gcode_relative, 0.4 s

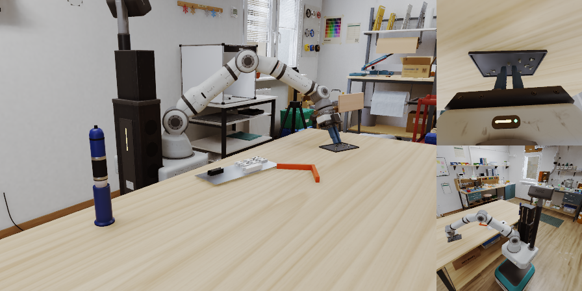R 481 -579 790, -14 -48 -87, 96 -28 0, 11. Base. Camera -979 -1077 1147, 75 61 -25, 63 -78 0

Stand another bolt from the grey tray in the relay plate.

G91 G1 X-0.6 Y-1.3 Z-8.0 A0.0 B0.0 C0.5 S11.1
